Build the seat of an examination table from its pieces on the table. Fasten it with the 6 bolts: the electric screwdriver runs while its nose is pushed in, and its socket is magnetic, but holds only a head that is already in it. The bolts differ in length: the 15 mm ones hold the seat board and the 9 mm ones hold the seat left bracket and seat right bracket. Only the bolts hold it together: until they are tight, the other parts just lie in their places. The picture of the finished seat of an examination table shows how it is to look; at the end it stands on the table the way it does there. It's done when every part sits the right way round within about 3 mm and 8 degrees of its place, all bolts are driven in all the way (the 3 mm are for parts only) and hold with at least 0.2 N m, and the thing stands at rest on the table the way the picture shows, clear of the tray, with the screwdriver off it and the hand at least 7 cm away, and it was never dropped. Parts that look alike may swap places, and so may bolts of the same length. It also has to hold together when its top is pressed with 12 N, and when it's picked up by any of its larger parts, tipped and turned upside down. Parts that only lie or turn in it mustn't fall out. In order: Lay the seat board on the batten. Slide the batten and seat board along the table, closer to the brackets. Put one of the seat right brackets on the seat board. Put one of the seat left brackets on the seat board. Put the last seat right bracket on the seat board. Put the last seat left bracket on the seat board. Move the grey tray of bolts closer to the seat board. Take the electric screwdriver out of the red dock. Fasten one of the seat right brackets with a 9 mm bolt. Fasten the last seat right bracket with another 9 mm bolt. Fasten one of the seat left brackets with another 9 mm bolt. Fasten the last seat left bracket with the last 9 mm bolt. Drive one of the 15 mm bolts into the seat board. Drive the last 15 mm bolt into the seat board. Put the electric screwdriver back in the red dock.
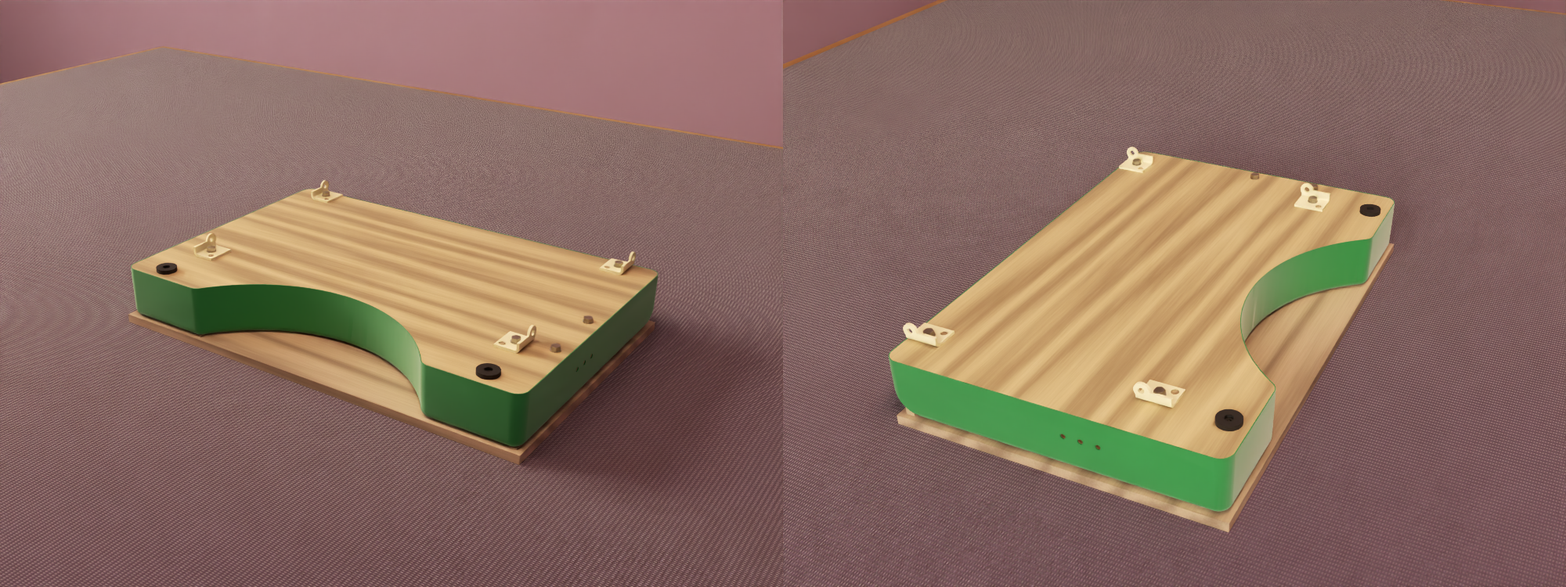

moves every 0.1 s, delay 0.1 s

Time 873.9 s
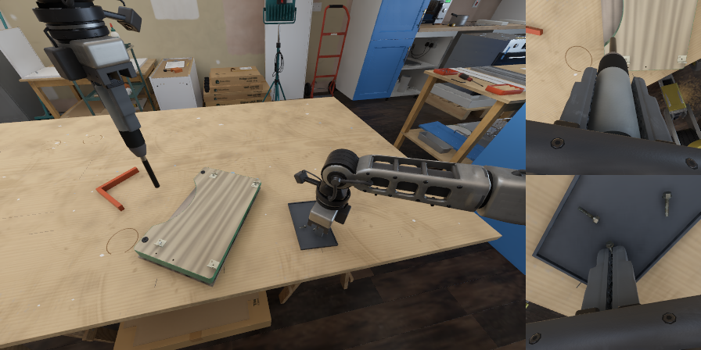C542 R536617325500600500554500584002e597548289 L439543331501600501584500445032e391512282 E504542

R500487500
R500482500
R500482500
R499484500
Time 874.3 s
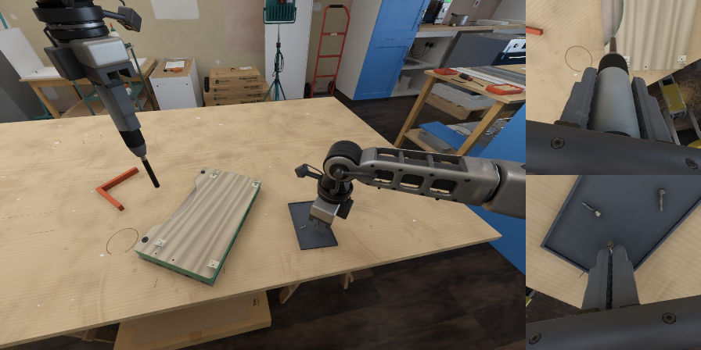C542 R536611325500600500554500584002e598546289 L439543331501600501584500445032e391512282 E504542

R499490500
R500496500
hold
hold
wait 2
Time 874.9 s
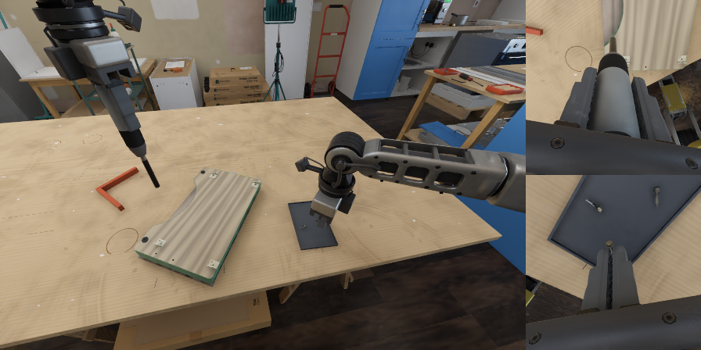C542 R536608325500600500554500584002e598544290 L439543331501600501584500445032e391512282 E504542

R500499500 L502499500
R498491500501500502500 L509500501
R494484500504500505500 L518500501
R482485503510500514500 L530500502
R469488507516500524500e519506483 L541501504e523490519
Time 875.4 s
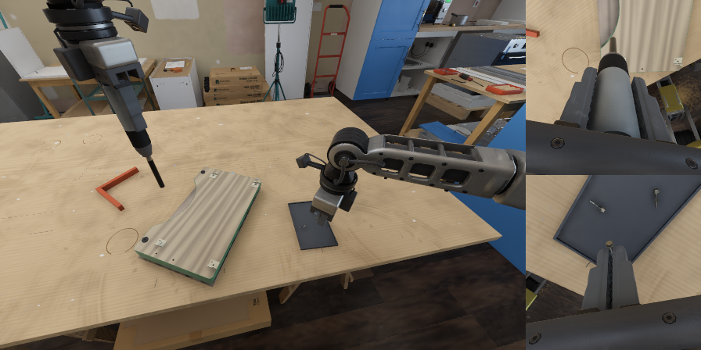C542 R535604325497600502554500584002e600543289 L443544331501600500584500445032e393511284 E504542

R463490508520500530500 L548502505
R461490508521500532500 L551502505
R460490508521500532500 L551501505
R461489508521500532500 L549501506
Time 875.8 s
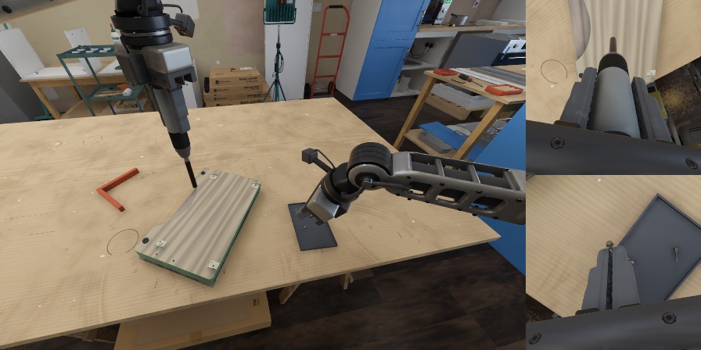C542 R520601328459587527554500584002e607549281 L463546333501600500584500445032e405508293 E504542

R462489507522500532500 L546501505
R463488507521500532500 L543502504
R463487508519500529500 L533501503
R466488510516500523500 L522500502
